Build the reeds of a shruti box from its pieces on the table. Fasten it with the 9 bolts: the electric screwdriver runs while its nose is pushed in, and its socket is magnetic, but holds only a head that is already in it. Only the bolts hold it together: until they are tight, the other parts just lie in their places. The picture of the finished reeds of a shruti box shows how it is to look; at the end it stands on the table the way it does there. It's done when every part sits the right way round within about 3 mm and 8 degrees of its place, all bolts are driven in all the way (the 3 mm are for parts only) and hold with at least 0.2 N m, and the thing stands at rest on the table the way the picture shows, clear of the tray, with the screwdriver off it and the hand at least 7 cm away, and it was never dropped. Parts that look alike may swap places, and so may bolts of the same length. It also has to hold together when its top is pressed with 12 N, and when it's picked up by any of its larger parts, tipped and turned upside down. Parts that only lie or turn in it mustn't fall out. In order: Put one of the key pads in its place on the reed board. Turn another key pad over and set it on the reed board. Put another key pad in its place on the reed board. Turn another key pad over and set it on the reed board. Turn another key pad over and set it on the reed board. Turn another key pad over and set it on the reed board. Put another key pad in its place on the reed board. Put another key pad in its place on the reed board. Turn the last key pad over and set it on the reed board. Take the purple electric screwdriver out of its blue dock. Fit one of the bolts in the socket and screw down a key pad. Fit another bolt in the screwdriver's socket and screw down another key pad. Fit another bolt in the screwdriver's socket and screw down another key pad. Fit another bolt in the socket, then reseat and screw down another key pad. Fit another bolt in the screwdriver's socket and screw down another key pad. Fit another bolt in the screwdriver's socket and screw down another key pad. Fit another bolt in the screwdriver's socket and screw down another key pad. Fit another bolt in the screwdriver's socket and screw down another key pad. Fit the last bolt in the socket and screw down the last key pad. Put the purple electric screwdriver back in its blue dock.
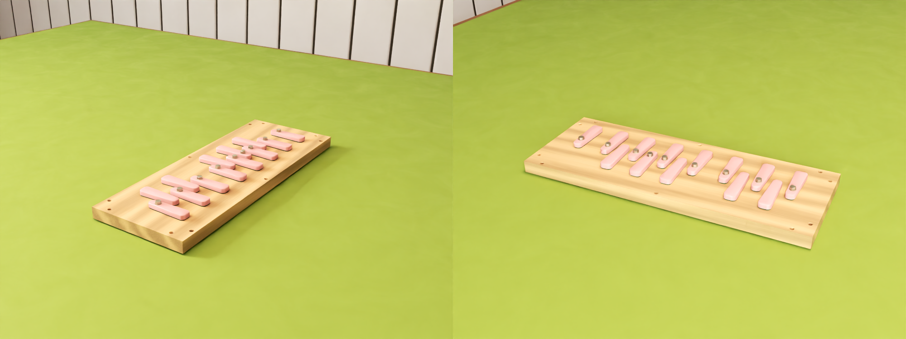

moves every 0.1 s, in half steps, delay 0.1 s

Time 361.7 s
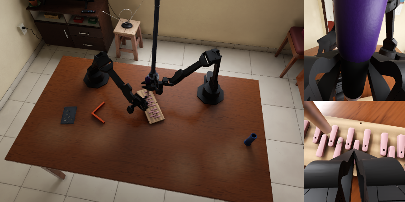C557 R494839467549582528557494418000 L484790476401496485484505599029

R419432413473498496506
R398452401471496500500
R383466398470496501500
R375472402472496505500
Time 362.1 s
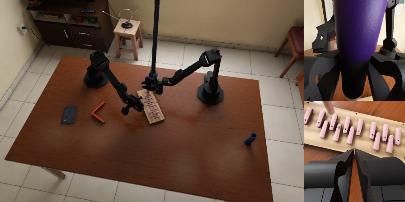C557 R482834456548585521559486420002 L484790476401496485484505599029

R373472413472496505505
R373472420471494507500
R371474426473494508500
R369476429474494509500
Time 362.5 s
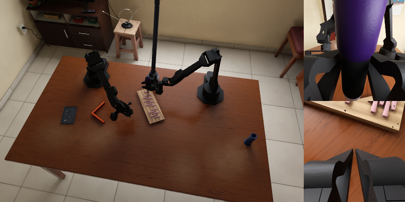C557 R462834443543589512563480425004 L484790476401496485484505599029

R364476433473494511504
R358476439475492512500
R354474448477492513500
R351472456478492514500
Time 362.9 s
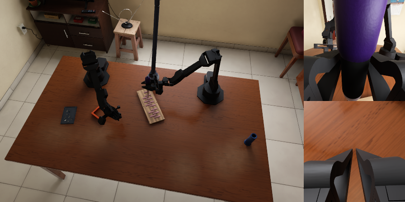C557 R440835433536593504568476430006 L484790476401496485484505599029

R351472463480492515503
R351470470480492515500
R348470481481492516500
R347470489483492518500
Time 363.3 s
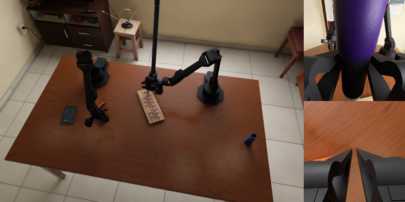C557 R417835428528596498574477436008 L484790476401496485484505599029

R344472494485492519500
R345472503486490520500
R347472507489490519505
R351470516491490520500
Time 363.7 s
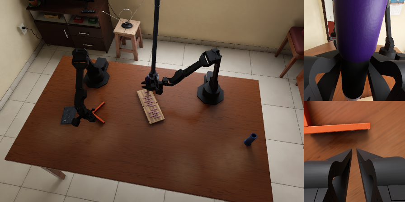C557 R393835428519598495579482442008 L484790476401496485484505599029

R350470523491490520503
R352470534492490522500
R355472541495490521500
R358474548496490519500
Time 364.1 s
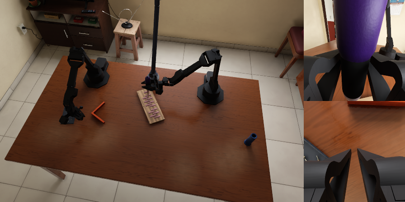C557 R370834433509599495584490447011 L484790476401496484484505599029

R361478550498490520500
R383498546499492516500
R417530535499494512500
R454546522500496507500
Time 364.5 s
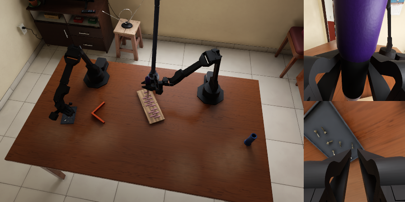C557 R350835441500600497588498452011 L484790476401496484484505599029

R478550511
R491538506
R493522503
hold
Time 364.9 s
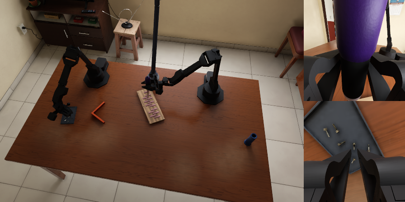C557 R347843443498600497588500453011 L484789476401496484484505599029

hold
hold
hold
hold
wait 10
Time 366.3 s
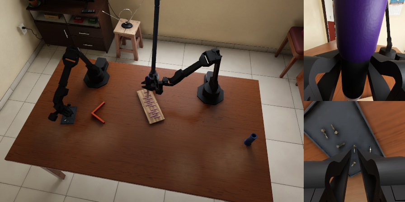C557 R347844443498600497589500453011 L484789476401495484484505599029

R494498498
R494502498
R494506498
R494506498
R494504498
R494502498
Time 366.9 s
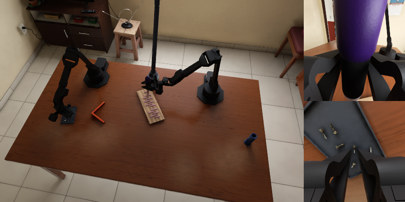C557 R346845443498600497589500454011 L484789476401495484484505599029

R494502498
R496504499
hold
hold
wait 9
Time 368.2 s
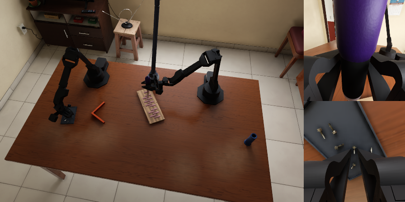C557 R346846443498600497589500454011 L484789476401495484484505599029

hold
hold
R496502499499500502496
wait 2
R494502501500500500497
hold
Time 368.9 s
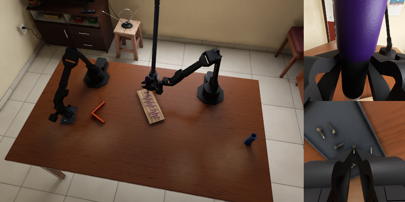C557 R346846442498600497589500454002 L484789476401495484484505599029

hold
hold
hold
R494502501500500500504
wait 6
L502450497
hold
hold
hold
hold
hold
R492482494496502502500 L495452494
R489452485492500504500 L485456487497498515500
R501422477490502500500 L467450475497496522500
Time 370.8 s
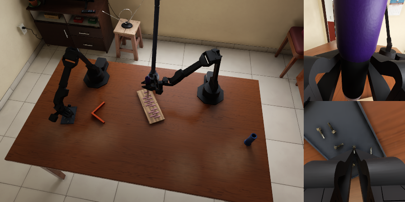C557 R347846443498600497589500454002 L484788476401495485484505599029

R519394469488508496500 L448446459495494528500
R556402461489516488500 L434440445495490535500
R598440456494522477500 L429432434493490542500
R632472453500526468500 L429432427493488546500
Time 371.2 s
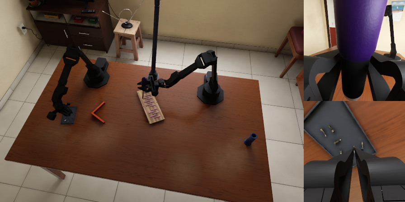C557 R353837440504600497584495447002 L475785469403483481480505598029

R649484452502528465500 L433434427490488546500
R652490459506530463500 L442438426489488548500
R652488466509530462500 L449444426489488548500
R653484472511530464500 L458448427489488548500
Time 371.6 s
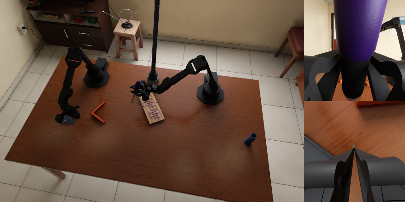C557 R376836435523597499572482433002 L464782459410463477474504596029

R655482476515530464500 L468452427487488547500
R656480481518528464500 L478458434488490543500
R656478488521526463500 L488462443488492538500
R654476494524526465500 L496464456490494532500
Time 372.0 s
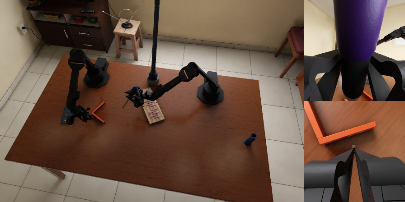C557 R400836433542591504555479419002 L459782448420446475468503595029

R656472498527526465500 L500462468492496526500
R656468503530524467500 L504460481492496522500
R654464509532520468500 L504458488495498518500
R640462511529518472500
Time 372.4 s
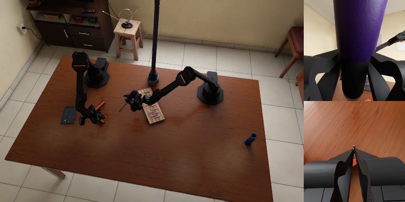C557 R423834435558581513539486409002 L458782444424439475466503594029

R619460514524514475500
R591452512515510481500
R564442505504506488500
R542440499
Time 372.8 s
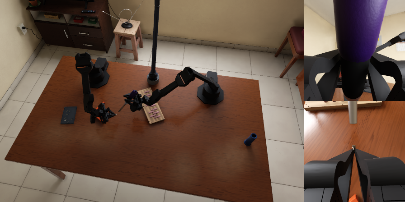C557 R439830438567572519532496405002 L458782444425439475466503594029

R528442495
R518446491
hold
hold
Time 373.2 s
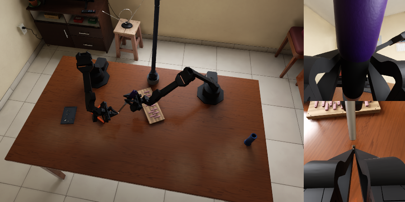C557 R441828439567572519531496405002 L458782444425439475466503594029

hold
hold
hold
L508456496
L507454500
L509452501
hold
hold
hold
hold
R508462491
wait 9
R508462491
R510460492
R512458494
R512454494
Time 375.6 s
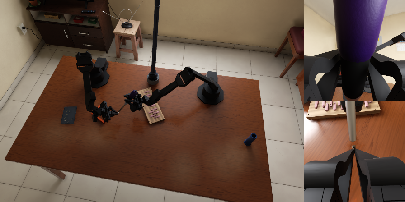C557 R441827439567572519531496405002 L458782444425439475466503594029

R513452495
R513452495
R513454495
R513458495
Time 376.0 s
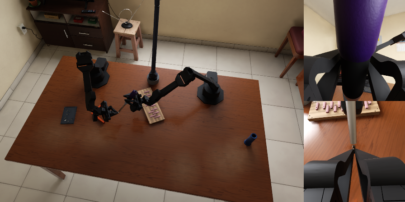C557 R442826439567572519531496405002 L458782444425439475466503594029

R513460495
R512460494
R513458492
hold
R515458493
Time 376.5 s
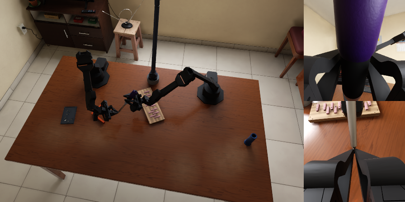C557 R442825439567572519531496405002 L458782444425439475466503594029

L508452503
hold
hold
hold
hold
hold
hold
hold
hold
hold
hold
hold
hold
hold
hold
R516460494
R518460495
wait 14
R519460496
R523456499490498493500 L505458503
R529452500 L503464502497500508500
R535444505490496490500 L502470501497500505500
R545438509491496489500 L501478503499500502500
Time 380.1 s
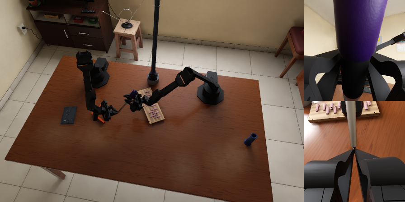C557 R442825439567572519530496405002 L458782444425438475466503594029

R550436512492494487500 L499484502
R553434512 L499488502500500500500
R554436513 L499490502
hold
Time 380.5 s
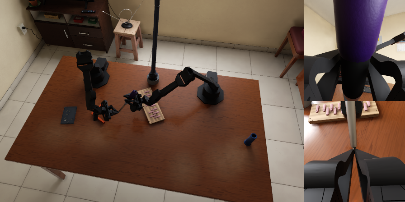C557 R443824439567571519530497405002 L458782444425439474466503594029

hold
hold
hold
hold
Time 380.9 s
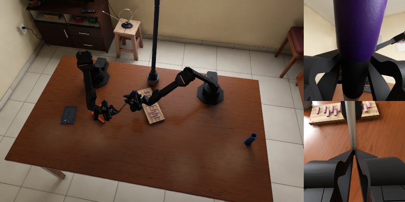C557 R444824440568571519530497405002 L458782444425439474466503594029

hold
hold
hold
hold
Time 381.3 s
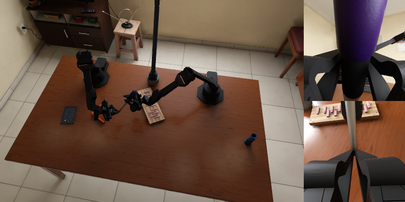C557 R444824440568571519530497405001 L458782444425439474466503594029

hold
R543442508 L501486503
R535448505488494492500 L502478504498500503500
R525456503489496495500 L505468503497500505500
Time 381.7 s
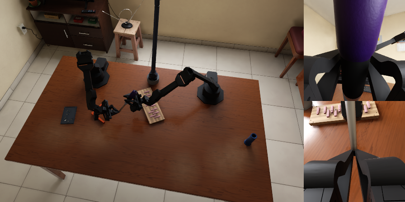C557 R444824440568571519530497405002 L458782444425439474466503594029

R516462499 L507460505496500509500
R508466496489498498500 L509452504
R506466495 L509450504495500511500
hold
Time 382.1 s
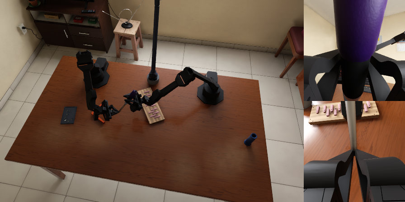C557 R443824440567571519530497405001 L458782444425439474466503594029

hold
hold
hold
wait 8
R506468495491498499514
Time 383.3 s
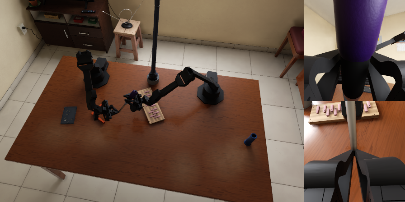C557 R443824440567572519530496405001 L458782444425439475466503594029

R506468495491498499512
hold
R509466494
hold
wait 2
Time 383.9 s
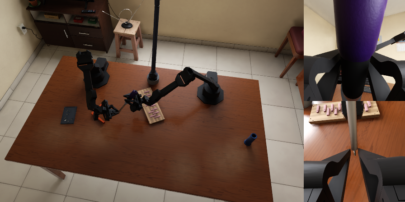C557 R443824440567572519531497405013 L458782444425439475466503594029

R507466493491500496500
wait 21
R506470495 L509450504
R497488493494500498500 L517438504
R490510490496498499503 L524426507498500511500
R508520488496494502500 L530420513499502504500
R535524488497490505494 L536410522501504498500
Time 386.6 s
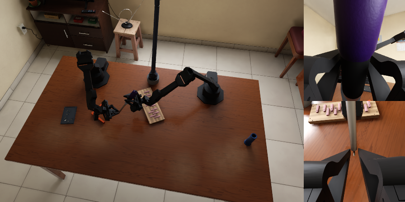C557 R443825439567572519532495405016 L458783444424440474466503594029

R577514490493482507500 L543416529502504489500
R619502504490474508500 L548430536506506480500
R643496518490470508500 L558446542508506474500
R650494528489470509496 L566456545510506471500
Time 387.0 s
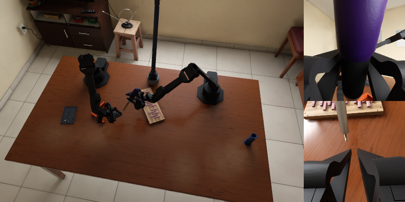C557 R453830439561575524540497408010 L463781447417451473468504595029

R649496534489472509500 L574468548509506470500
R646498538488474506497 L581478548510506468500
R642500544487474505500 L586486547509506470500
R634498549488476504500 L589492547509504472500
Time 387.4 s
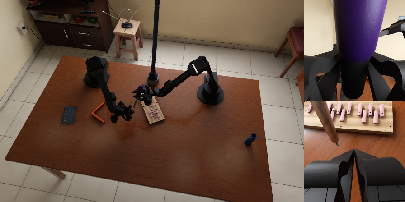C557 R476832445552580530553497416000 L474784453407474473471505596029

R615500548489480502500 L583498542506504477500
R594504543490484500500 L572502537504502483500
R568510532493490500500 L552510531501502491500
R545514523497494498500 L532512524499502497500
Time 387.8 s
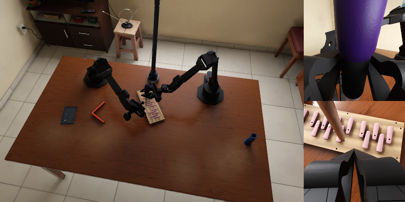C557 R492836454546582533563496422000 L486791459404492473473505596029

R530510513 L516502519
R520502506 L507488515498500506500
L503480509
R513488502
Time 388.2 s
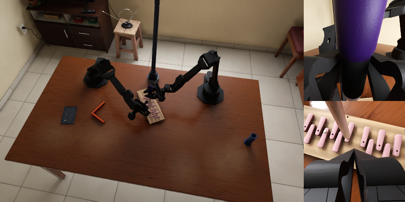C557 R496839456546583533564496423000 L489796461404495474473505596029

hold
hold
R511486502
hold
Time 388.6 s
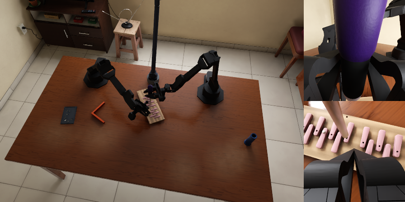C557 R496840457546583533564496423000 L489796461404496473473504596029

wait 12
R511488502 L501478506
R512492504 L504482508
R515496503 L506486509
R517502504 L506488512
R517502504 L503488509
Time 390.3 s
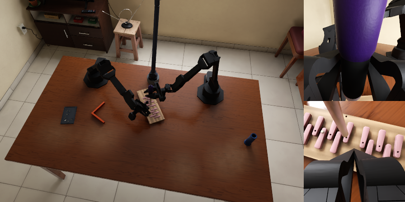C557 R497841457546583533564496423000 L490797462404495473473504596029

R517498504
R515492503
L499480504
hold
hold
